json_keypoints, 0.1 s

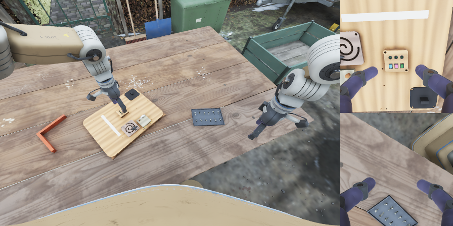R 335 -325 116, 0 0 -100, -77 64 0, 61, tips 0 -39 146, 0 39 147. L 472 231 73, 0 0 -100, 70 71 -1, 55, tips 0 36 146, 0 -35 147. Base. Head 0 57. Camera 92 -1 605, 54 0 -84, 0 -100 0
{"right": {"points": [335.3, -324.7, 235.9, 366.4, -351.1, 116.0, 304.2, -298.8, 115.9], "thumb": [0.0, -39.4, 146.2], "index": [0.0, 38.5, 147.0]}, "left": {"points": [472.7, 231.3, 193.5, 498.5, 257.6, 73.3, 445.8, 204.1, 73.7], "thumb": [0.0, 36.3, 146.2], "index": [0.0, -35.4, 146.7]}, "base": [0.0, 0.0, 0.000], "head": [-0.001, 0.994]}

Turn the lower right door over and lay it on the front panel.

{"right": {"points": [335.3, -324.6, 235.9, 366.4, -351.2, 116.0, 304.1, -298.7, 115.8], "thumb": [0.0, -39.9, 145.5], "index": [0.0, 38.7, 147.2]}, "left": {"points": [469.1, 250.0, 194.9, 497.0, 280.2, 74.7, 440.0, 219.3, 75.1], "thumb": [0.0, 40.8, 146.2], "index": [0.0, -40.4, 146.7]}}
